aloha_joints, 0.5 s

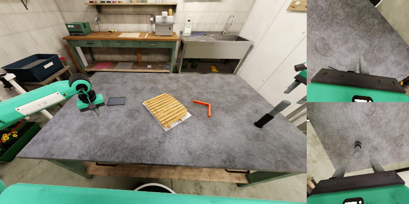R joints 120 71 -117 64 -82 95 -94, 571 -696 260, 0 0 -100, 100 -7 0, 70. L joints 72 66 -70 120 -94 97 -98, 486 329 152, 0 0 -100, -50 87 0, 9. Torso joints 566. Base. Camera 137 3 602, 72 4 -69, 5 -100 0
[1.264, 1.157, -1.220, 2.097, -1.646, 1.692, -1.707, 0.08, 2.092, 1.231, -2.043, 1.117, -1.430, 1.660, -1.644, 0.64, 0.566, 0.000, 0.000, 0.000]

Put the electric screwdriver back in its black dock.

done
